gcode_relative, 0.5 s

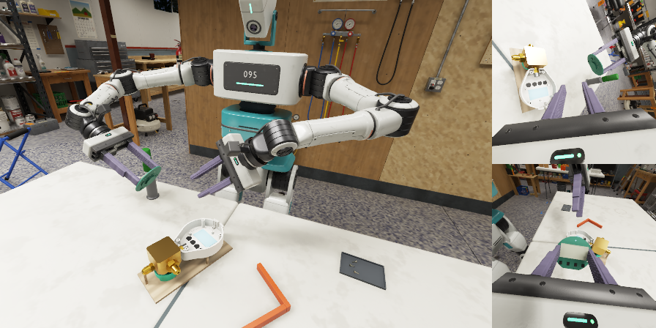R 488 -186 198, 0 85 -53, 100 -3 -4, 67. L 492 -3 211, 1 -77 -64, -35 -60 72, 41. Base. Camera 933 280 540, -84 -30 -45, -36 93 4

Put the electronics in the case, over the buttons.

T1 G91 G1 X-21.4 Y72.0 Z74.6 A27.1 B-2.4 C0.1 S61.4
T2 G91 G1 X-18.5 Y7.1 Z42.0 A-17.8 B-36.8 C-12.8 S45.4
